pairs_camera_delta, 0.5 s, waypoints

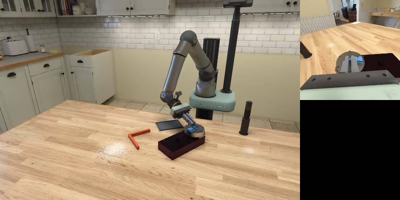R 220 118 1032, 55 63 -56, -81 22 -54, 6. Base. Camera 608, -2 -92 -38

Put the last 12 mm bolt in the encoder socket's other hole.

position x=-1 y=+3 z=+4 rotation rx=-5.4 ry=+1.6 rz=-3.4 grip=-6 | base forward=+0 left=+0 turn_left=+0.0
